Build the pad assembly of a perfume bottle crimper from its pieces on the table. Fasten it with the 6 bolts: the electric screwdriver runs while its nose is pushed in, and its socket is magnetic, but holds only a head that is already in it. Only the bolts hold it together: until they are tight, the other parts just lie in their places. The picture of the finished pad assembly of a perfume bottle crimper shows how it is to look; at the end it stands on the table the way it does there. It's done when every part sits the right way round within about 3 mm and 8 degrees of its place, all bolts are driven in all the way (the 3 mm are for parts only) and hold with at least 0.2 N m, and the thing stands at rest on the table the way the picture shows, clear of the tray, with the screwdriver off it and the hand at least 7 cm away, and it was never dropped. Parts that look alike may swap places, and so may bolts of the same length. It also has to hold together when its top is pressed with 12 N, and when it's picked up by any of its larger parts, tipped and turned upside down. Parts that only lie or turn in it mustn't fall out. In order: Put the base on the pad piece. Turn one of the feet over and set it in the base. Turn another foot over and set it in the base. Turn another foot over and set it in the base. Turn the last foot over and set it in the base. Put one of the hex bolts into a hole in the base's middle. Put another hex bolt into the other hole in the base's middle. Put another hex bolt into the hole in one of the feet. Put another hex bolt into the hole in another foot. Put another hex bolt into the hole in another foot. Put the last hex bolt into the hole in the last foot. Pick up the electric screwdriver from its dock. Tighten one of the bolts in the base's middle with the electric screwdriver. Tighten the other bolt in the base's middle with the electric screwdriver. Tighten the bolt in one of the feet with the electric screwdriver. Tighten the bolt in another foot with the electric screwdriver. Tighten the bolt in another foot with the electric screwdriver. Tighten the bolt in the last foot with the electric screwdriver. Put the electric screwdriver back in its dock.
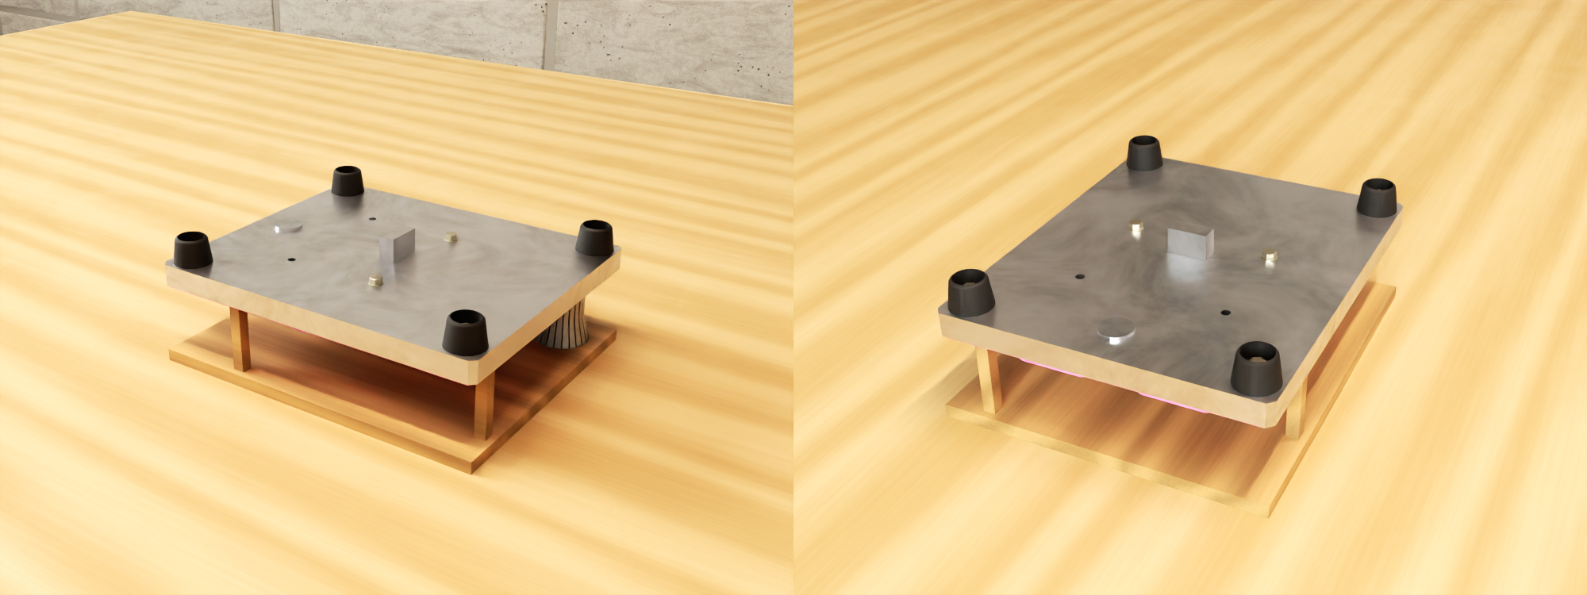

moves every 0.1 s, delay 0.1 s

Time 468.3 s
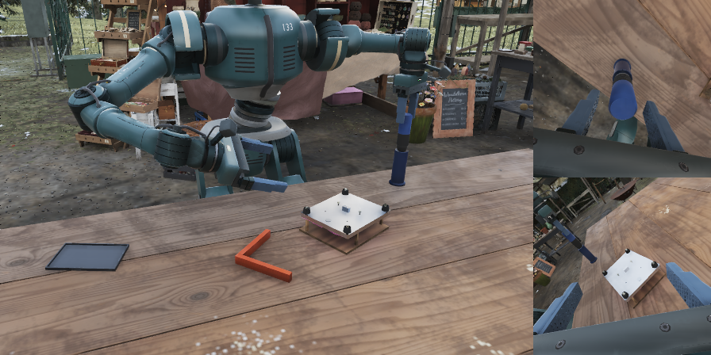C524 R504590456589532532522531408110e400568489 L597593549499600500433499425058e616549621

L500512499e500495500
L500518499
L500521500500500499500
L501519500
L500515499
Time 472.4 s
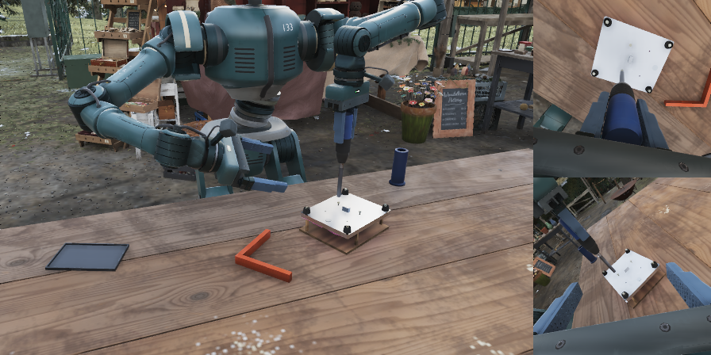C524 R504590456589532532522531408110e400568489 L543587488499600500433499425034e596518539

hold
hold
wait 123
L500500500
L500501500
L501502500
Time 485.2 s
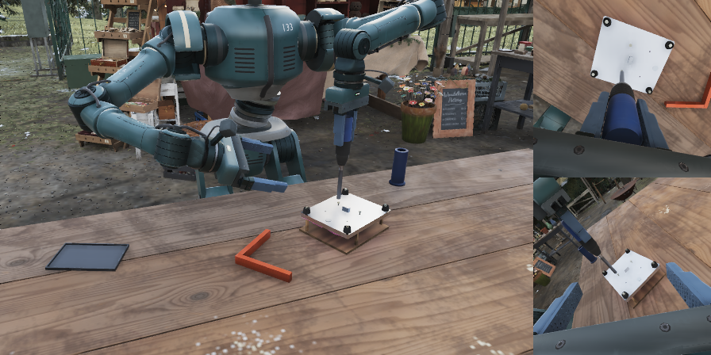C524 R504590456589532532522531408110e400568489 L543588488499600500433499425034e596518539

L500502500
L500502500
L500502500
L500502500
L500502500
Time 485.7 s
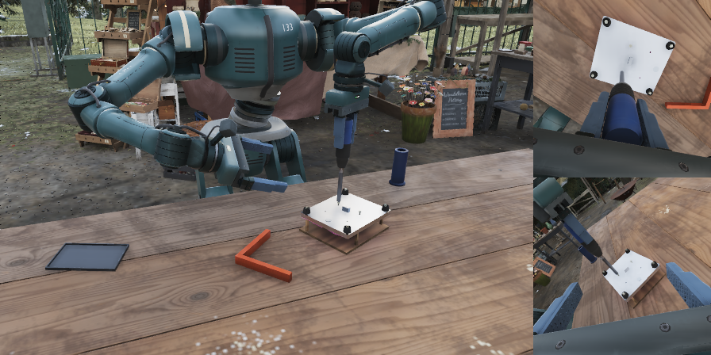C524 R504590456589532532522531408110e400568489 L543590487499600500433499425034e596519538

L500503500
L500503500
L500502500
L500503500
hold
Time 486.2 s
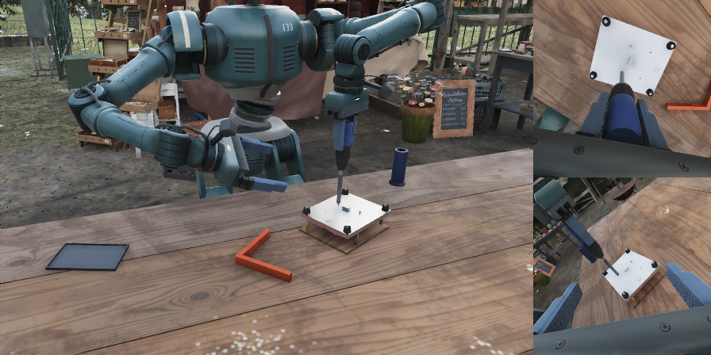C524 R504590456589532532522531408110e400568489 L543591487499600500433499425034e596520538

hold
L500503500
hold
hold
L500503500
L500504500
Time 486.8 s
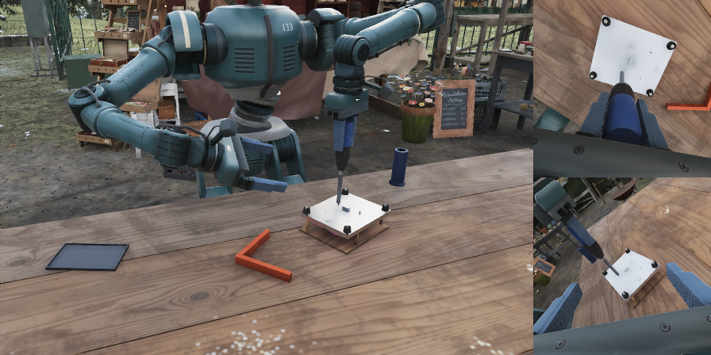C524 R504590456589532532522531408110e400568489 L543591487499600500433499425034e596520538

hold
hold
hold
hold
hold
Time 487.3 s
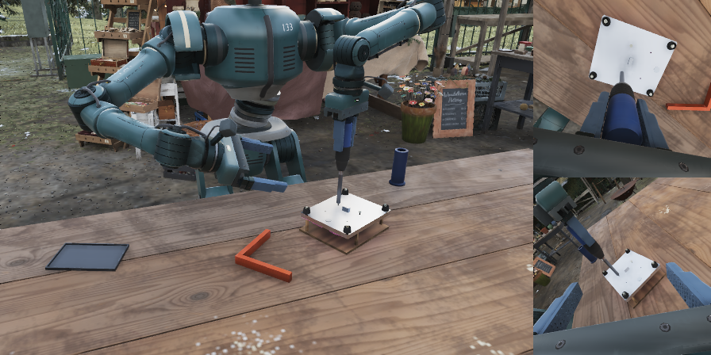C524 R504590456589532532522531408110e400568489 L543591487499600500433499425034e596520538

hold
hold
hold
L501504500
hold
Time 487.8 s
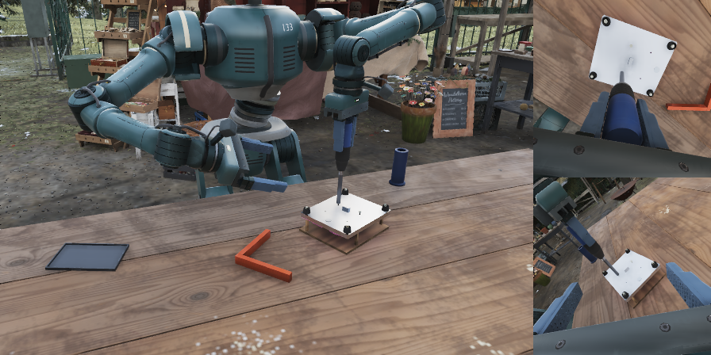C524 R504590456589532532522531408110e400568489 L543592487499600500433499425034e596520538

hold
L500503500
hold
hold
L500504500
